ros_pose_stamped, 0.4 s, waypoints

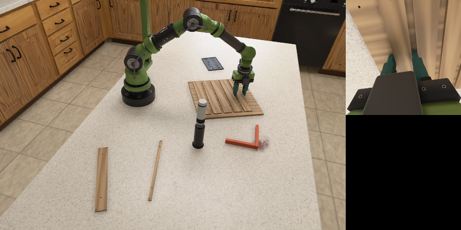R 489 164 23, 0 0 -100, -91 -41 0, 37. Camera 465 -930 772, -22 72 -66, 95 30 1
pose: {position: {x: 0.4887, y: 0.1642, z: 0.0235}, orientation: {x: -0.839, y: 0.544, z: -0.002, w: 0.000}}
gripper: {position: 0.0373}

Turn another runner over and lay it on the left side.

pose: {position: {x: 0.4878, y: 0.1672, z: 0.0234}, orientation: {x: -0.839, y: 0.544, z: -0.001, w: 0.000}}
gripper: {position: 0.0523}
